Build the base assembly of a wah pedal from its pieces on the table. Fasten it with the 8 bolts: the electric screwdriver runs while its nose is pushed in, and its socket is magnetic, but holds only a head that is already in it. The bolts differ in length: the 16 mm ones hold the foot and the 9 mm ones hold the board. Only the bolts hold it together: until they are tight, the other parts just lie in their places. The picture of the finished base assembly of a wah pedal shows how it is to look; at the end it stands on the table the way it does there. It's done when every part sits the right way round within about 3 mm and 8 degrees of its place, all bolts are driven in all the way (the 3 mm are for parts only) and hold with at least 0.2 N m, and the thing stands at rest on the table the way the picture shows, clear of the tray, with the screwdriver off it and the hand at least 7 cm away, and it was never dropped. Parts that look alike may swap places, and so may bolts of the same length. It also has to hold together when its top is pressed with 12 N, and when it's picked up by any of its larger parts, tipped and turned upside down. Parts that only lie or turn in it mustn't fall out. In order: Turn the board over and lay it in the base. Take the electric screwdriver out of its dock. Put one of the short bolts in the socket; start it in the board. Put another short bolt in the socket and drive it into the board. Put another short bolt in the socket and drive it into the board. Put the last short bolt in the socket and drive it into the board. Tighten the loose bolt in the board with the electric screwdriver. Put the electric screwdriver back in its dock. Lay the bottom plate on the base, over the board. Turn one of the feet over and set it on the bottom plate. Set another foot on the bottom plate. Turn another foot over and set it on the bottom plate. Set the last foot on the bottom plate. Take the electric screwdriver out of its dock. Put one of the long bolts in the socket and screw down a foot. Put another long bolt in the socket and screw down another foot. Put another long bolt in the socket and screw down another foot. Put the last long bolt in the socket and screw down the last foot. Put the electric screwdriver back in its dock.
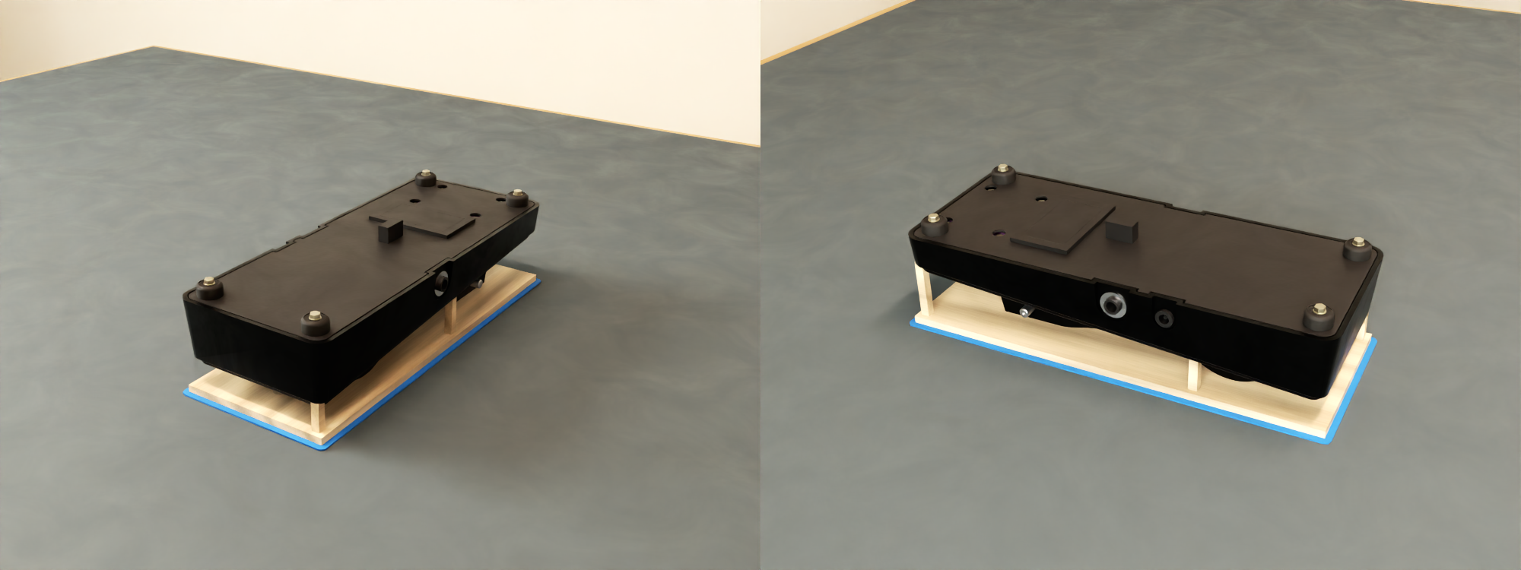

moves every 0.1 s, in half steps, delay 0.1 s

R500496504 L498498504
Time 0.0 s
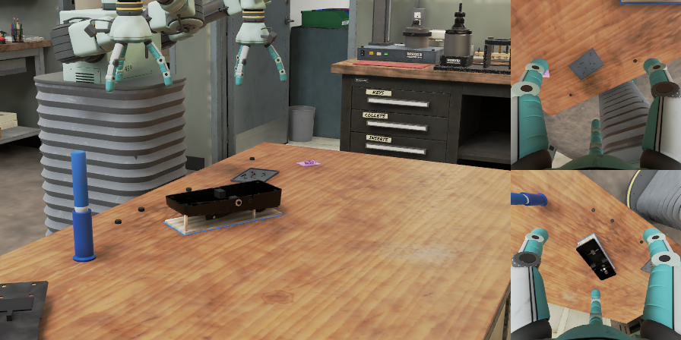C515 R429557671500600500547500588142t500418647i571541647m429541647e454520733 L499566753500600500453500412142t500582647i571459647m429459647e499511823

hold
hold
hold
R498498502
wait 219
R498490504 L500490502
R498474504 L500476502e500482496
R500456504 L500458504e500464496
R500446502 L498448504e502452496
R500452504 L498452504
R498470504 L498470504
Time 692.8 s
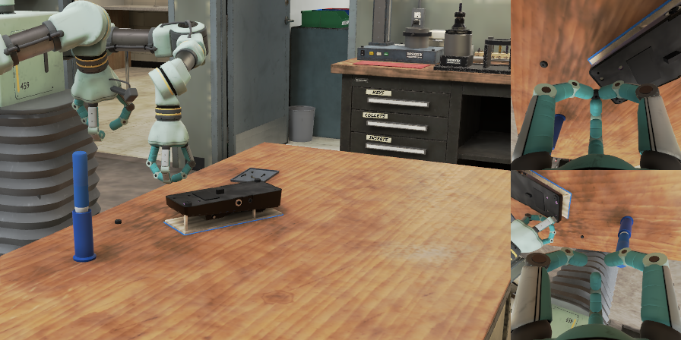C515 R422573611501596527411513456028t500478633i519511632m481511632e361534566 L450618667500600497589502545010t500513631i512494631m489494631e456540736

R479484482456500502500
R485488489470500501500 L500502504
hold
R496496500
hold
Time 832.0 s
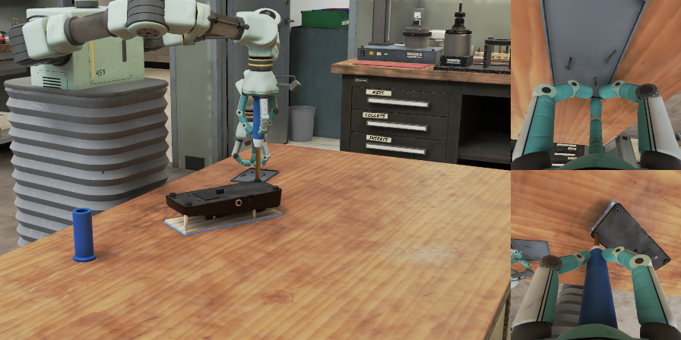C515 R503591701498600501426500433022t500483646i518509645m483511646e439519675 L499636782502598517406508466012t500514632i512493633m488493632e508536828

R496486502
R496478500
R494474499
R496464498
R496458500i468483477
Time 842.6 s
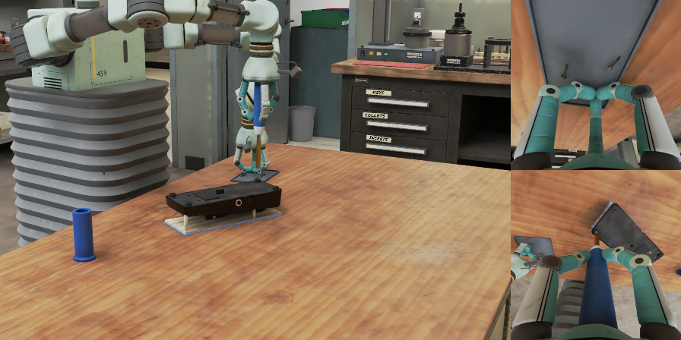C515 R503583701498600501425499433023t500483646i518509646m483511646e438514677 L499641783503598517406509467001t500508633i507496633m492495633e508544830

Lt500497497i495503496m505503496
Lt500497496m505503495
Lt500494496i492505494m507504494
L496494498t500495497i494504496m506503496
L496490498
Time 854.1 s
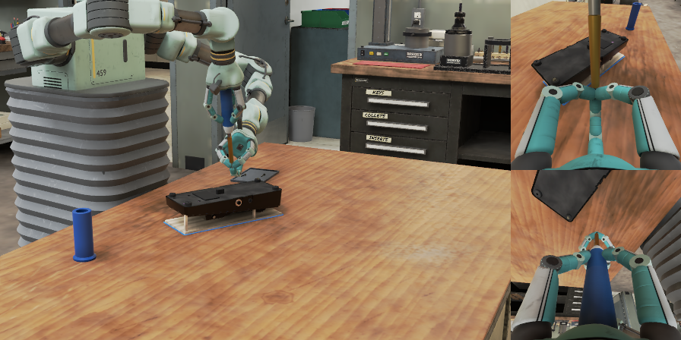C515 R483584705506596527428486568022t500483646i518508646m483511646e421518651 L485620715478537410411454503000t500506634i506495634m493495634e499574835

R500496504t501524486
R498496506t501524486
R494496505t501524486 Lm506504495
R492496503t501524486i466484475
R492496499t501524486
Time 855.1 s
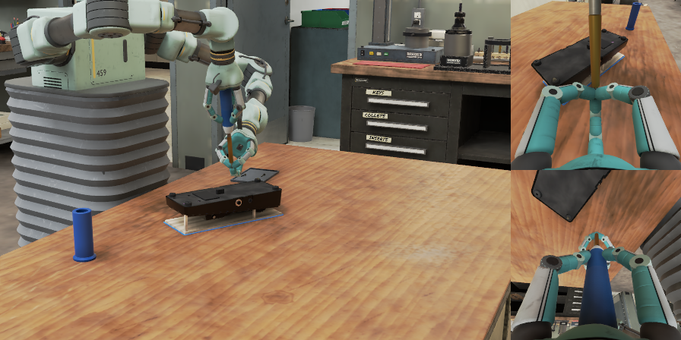C515 R483584705506596527428486568022t500483646i518509646m483511646e421518651 L485620716478538410411454503000t500506634i506496634m493495634e499574835

R504496502498482496500t501524486
R501496506497468490500t501524486
R497494508497458488500t501524486
R493496507497456486500t501524486
R492496503497456486500t501524486
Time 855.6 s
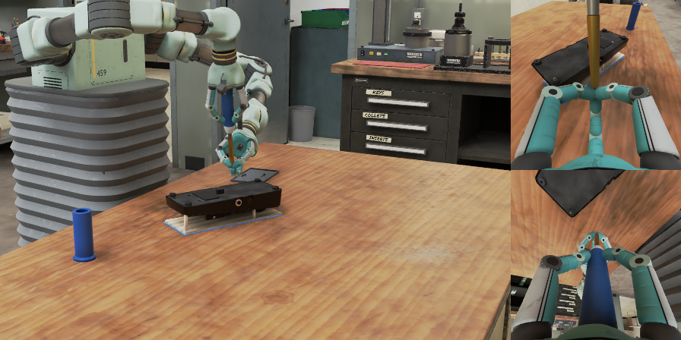C515 R484584706506596527414491551022t500483646i518508646m483511646e421518652 L485620716478537410411454503000t500506633i506495634m493495634e499574835

R492498501497456486500t501524486
R494498498497454488500t501524486
R496498498497452488500t501524486
R496498500497442484500t501524486
R496496500496432482500t501524486
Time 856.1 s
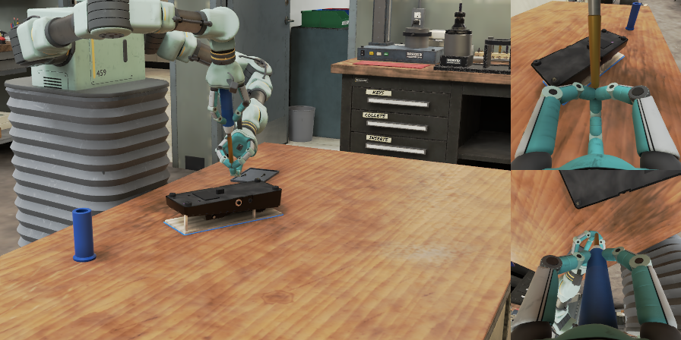C515 R483584706506596527402502518022t500483646i518508646m483511646e421518652 L485620716478537410411454503000t500506633i506495634m493495634e499574835

R496496502496424480500t501524486
R496496502496422480500t501524486
R496498502496422478500t501524486
R496498502496422478500t501524486
R494498501496422478500t501524486
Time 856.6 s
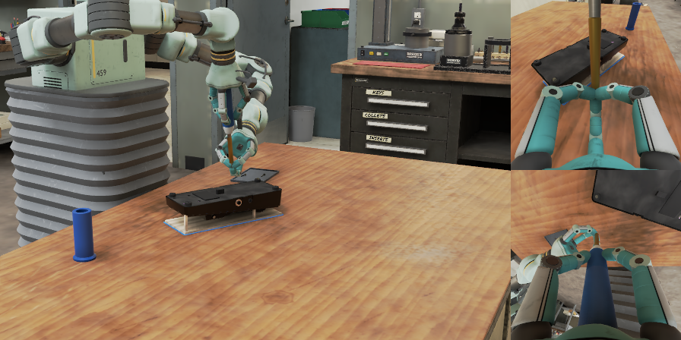C515 R483584706507596527409517461022t500483646i518508646m483511646e421519651 L485620716478537410411454503000t500506633i506495634m493496634e499574835

R494498499496422478500t501524486
R494498499496422478500t501524486
R496498500496428482500t501524486
R496498500497452488500t501524486
Rt501524486
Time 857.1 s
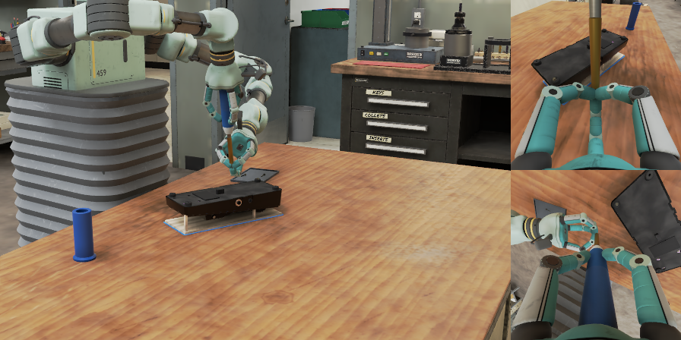C515 R483584706506596527446526420022t500483646i518508646m483511646e421519651 L485620716478538410411454503000t500506633i506495634m493496634e499574835

Rt501524486
Rt501524486
Rt501524486
Rt501524486e506520499
Rt501524486
Rt501524486
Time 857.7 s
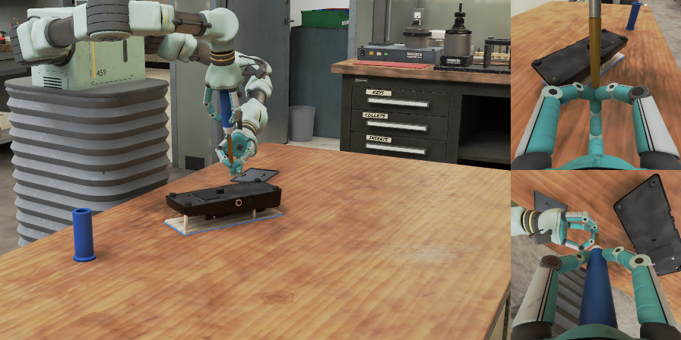C515 R483584706506596528447527419022t500483646i518508646m483511646e421521650 L485620716478538410411454503000t500506633i506495634m493496634e499574835

Rt501524486
Rt501524486 Li495506495
Rt501524486
Rt501524486
Rt501524486 Lt500496497i495505496m505503496
Rt501524486 Lt500497497i496504496
Rt501524486 Lt500498498i497504497m504502497
Rt501524486
Rt501524486 Li498503498m503502498
R496496500t501524486
R496492500t501524486
R496488500t501524486
R494484498t501524486
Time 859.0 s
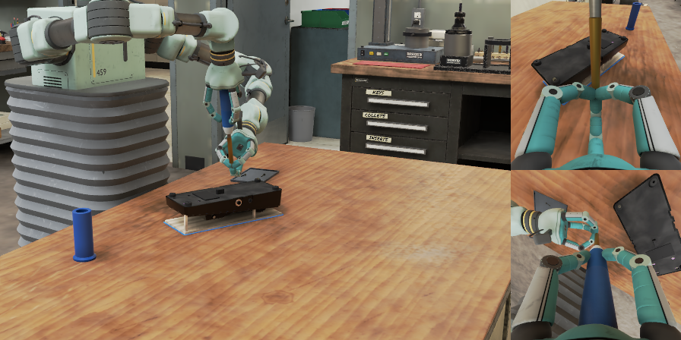C515 R483584706506596528447527419022t500483646i518508646m483511646e421521650 L485620716478537410411454503000t500507633i507496634m493496634e499574835

R494478496500508502500t501524486 Li498502498
R495470494501522506500t501524486
R497466492501534510500t501524486
R497466492503542512500t501524486
R497476494503536510500t501524486
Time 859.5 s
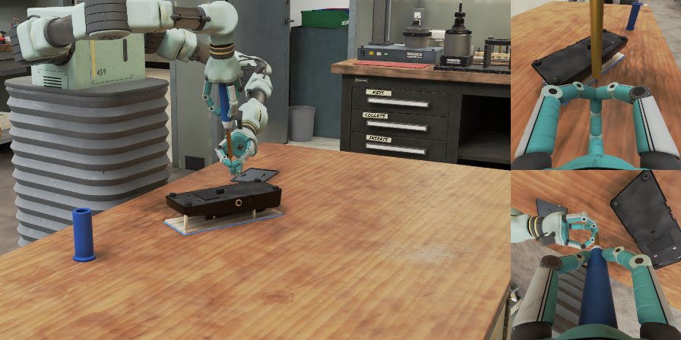C515 R483579705506596527434524429022t500483646i518509646m483511646e420518650 L485620716478538410411454503000t500507633i507496634m493496633e499574835

R496486498501522506500t501524486
Rt501524486
Rt501524486
R496496500500500500500t501524486
Rt501524486
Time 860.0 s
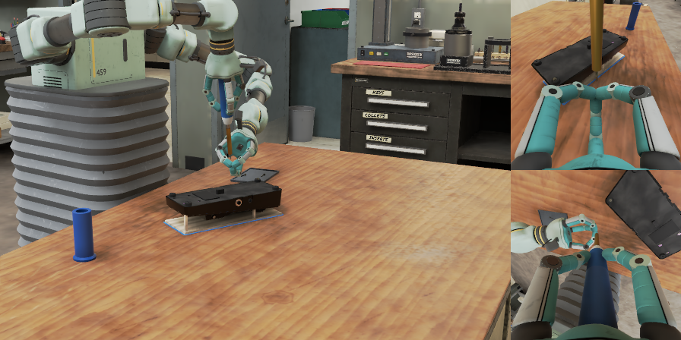C515 R483578704506596527426523436022t500483646i518509646m483511646e420517650 L485620716478537410411454503000t500507633i507496634m493496633e499574835

Rt501524486
Rt501524486
Rt501524487
Rt501524487
Rt501524486
Rt501524486
Rt501524486
Rt501524486
Rt501524486
Rt501524486
Rt501524486
Rt501524486
Rt501524486
Rt501524486
Rt501524486
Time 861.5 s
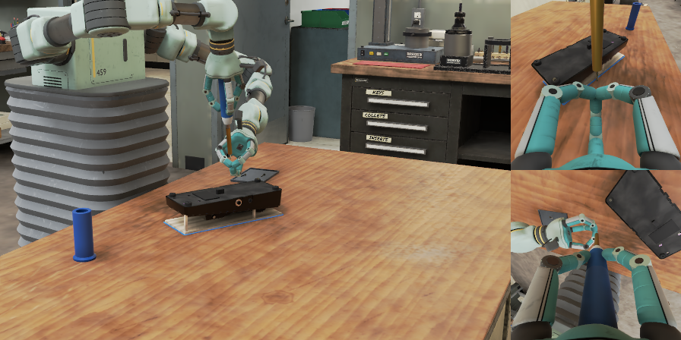C515 R483578704506596527426523436023t500483646i518508646m483511646e420517650 L485620716478537410411454503000t500507633i507496634m493496633e499574835

Rt501524486
Rt501524486
Rt501524486
Rt501524486
Rt501524486
Rt501524486
Rt501524486
Rt501524486
Rt501524486
Rt501524486
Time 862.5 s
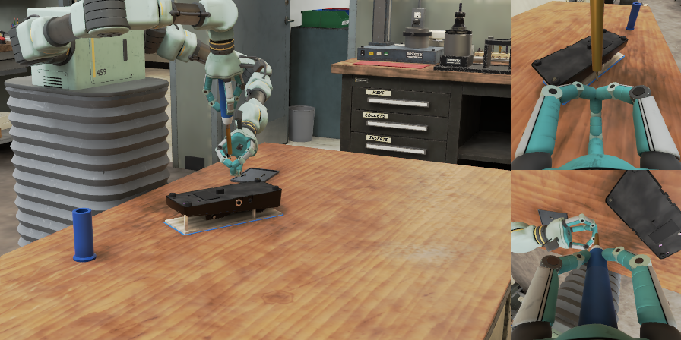C515 R483578704506596527426523436023t500483646i518508646m483511646e420517650 L485620716478537410411454503000t500507633i507496634m493496633e499574835

Rt501524486
Rt501524486
Rt501524486
Rt501524486
Rt501524486
Rt501524486
Rt501524486
Rt501524486
Rt501524486
Rt501524486
Rt501524486
Rt501524486
Rt501524486
Rt501524486
Rt501524486
Rt501524486
Rt501524486
Rt501524486
Rt501524486
Rt501524486
Rt501524486
Rt501524486
Rt501524486
Rt501524486
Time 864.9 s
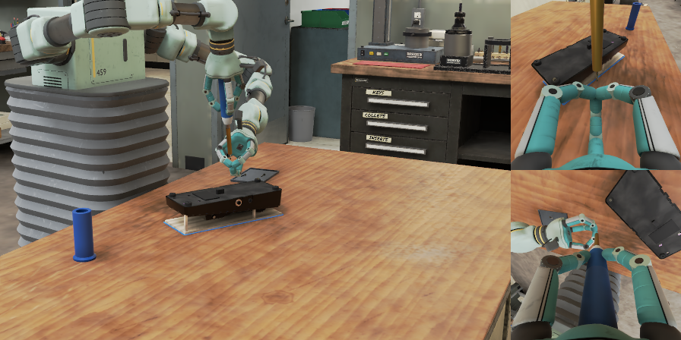C515 R483578704506596527426523436023t500483646i518508646m483511646e420517650 L485620716478537410411454503000t500507633i507496634m493496633e499574835

Rt501524486
Rt501524486
Rt501524486
Rt501524486
Rt501524486
Rt501524486
Rt501524486
Rt501524486
Rt501524486
Rt501524486
Rt501524486
Rt501524486
Rt501524486
Rt501524486
Rt501524486
Rt501524486
Rt501524486
Rt501524486m533482476
Rt501524486
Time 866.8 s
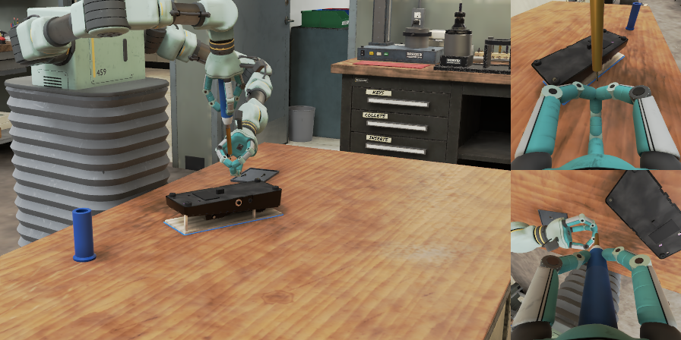C515 R483578704506596527426523436023t500483646i518508646m483511646e420517650 L485620716478537410411454503000t500507633i507496634m493496633e499574835

Rt501524486
Rt501524486
Rt501524486
Rt501524486 Lt500498499
Rt501524486 L497494508t500500499i499500499m501500499
R498496498t501524486 L500490518502500502500t500504499i502498499m498499499
R504496494t501524486 L505486535505496508500t500506499i505497499m495497499
R513498491498500500500t501524486 L510482545511492517500t500506500
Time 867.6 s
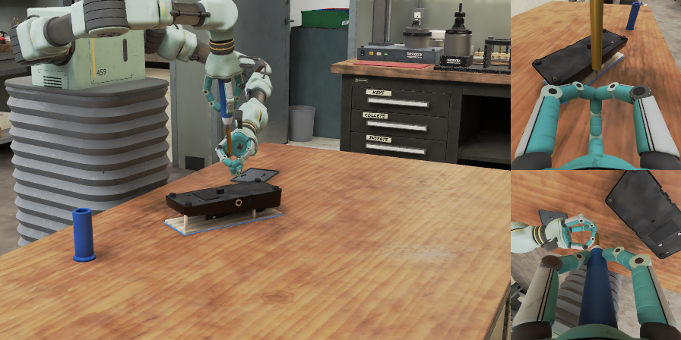C515 R483578704506596527426523436023t500483646i518508646m483511646e420517650 L486619717478538410412453502002t500509633i508496633m492495633e498573838

R530500480492500501500t501524486 L514484551520484528500
R545502470488500503500t501524486 L516486553529480541500
R566504455482500504500t501524486 L516494551538472549500
R581508447477500506500t501524486 L514498547543466558500
R589510443473500506500t501524486m532481476 L513500541545460558500
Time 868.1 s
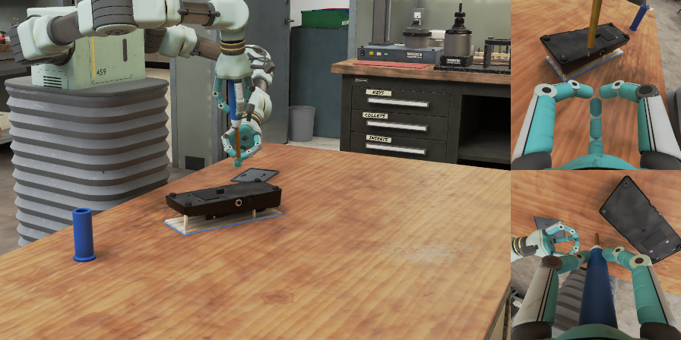C515 R492579698504598520426516435023t500483646i518508646m483511646e427516659 L489618729479548415428434480012t500514633i512493633m488493632e500560844

R589512443473500506500t501524486 L513502541545456558500
R578512450475500506500t501524486 L513502541545454556500
R566512457480500504500t501524486 L515502541545450556500e508460501
R545508472486500503500t501524486 L515502541546448554500
R526506480t501524486 L513502539546444550500
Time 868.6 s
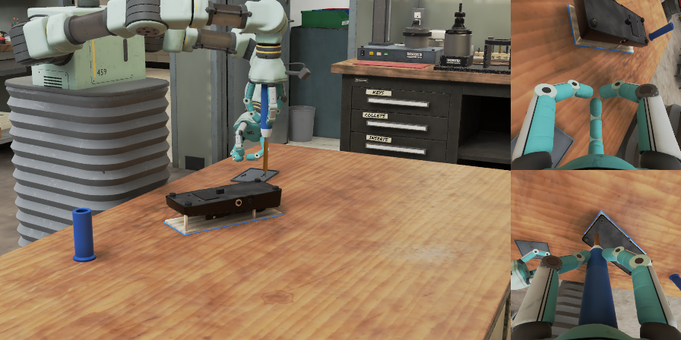C515 R510582687498600503426501433022t500483646i518508646m483511646e441521679 L493619738481566427473425439012t500514633i512493633m488493633e502550845

R509500491496500500500t501524486 L513500539544442548500
Rt501524486 L513502539544440544500
R496496500t501524486 L513504539543438542500
Rt501524486 L515504539543436540500
Rt501524486 L515504541543434538500
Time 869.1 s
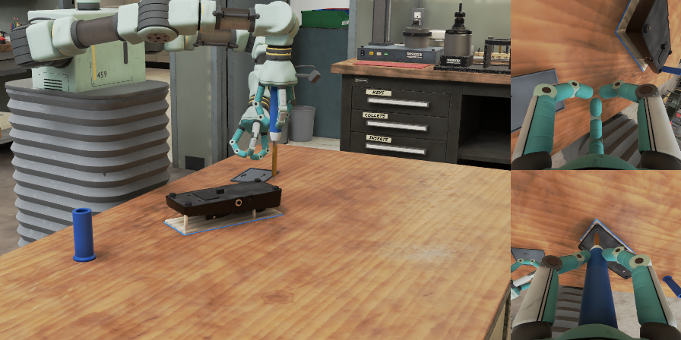C515 R513583685498600501426499433022t500483646i518508646m483511646e443522683 L497621747483581444529449419012t500514633i512493633m488493633e502546846

Rt501524486 L515504541541432534500
Rt501524486 L513504541542432530500e507480485
R492496499t501524486 L513504539542430528500
Rt501524486 L513502539540428523500
Rt501524486 L513506539540426521500
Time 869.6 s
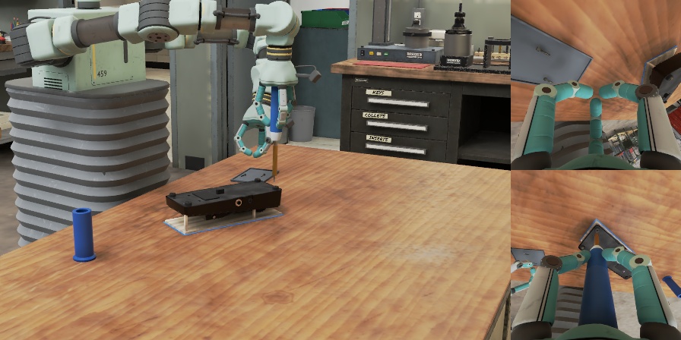C515 R513583685498600501426499433022t500483646i518508646m483511646e443522682 L501622757486592463576486436012t500514633i512493633m488493633e503542844

Rt501524486 L515508539539428515500
Rt501524486 L515510539535432513500
Rt501524486 L513520537529442508500
Rt501524486 L511532533524454506500
Rt501524486 L508542527516470503500
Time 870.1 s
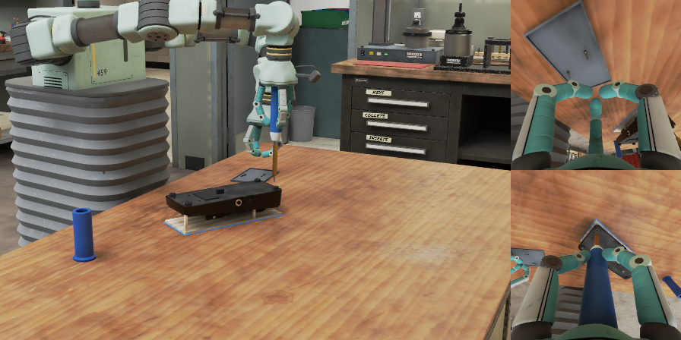C515 R513583685498600501426499433022t500483646i518508646m483511646e443522682 L504626766489598481598507480012t500514633i512493633m488493633e504542842

Rt501524486 L506544523508484501500
Rt501524486 L505538516e502514494
Rt501524486m533482477 L501528512500498500500
Rt501524486 L499516506
Rt501524486
